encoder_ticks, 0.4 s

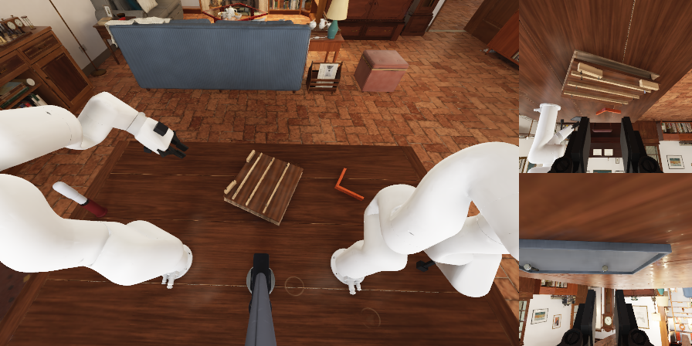R joints -105 -6 14 165 100 45 -154, 167 -645 59, 67 -37 -64, 49 87 0, 18. L joints 24 -20 -42 134 26 74 65, 414 328 250, 0 -64 -77, 100 0 0, 30. Camera -87 2 799, 59 2 -81, 3 -100 0
849,1985,2209,3930,3187,2557,300,18,2318,1823,1570,3573,2345,2896,2783,30

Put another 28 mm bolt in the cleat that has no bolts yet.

850,1991,2209,3928,3192,2555,294,18,2318,1823,1570,3573,2345,2895,2783,30
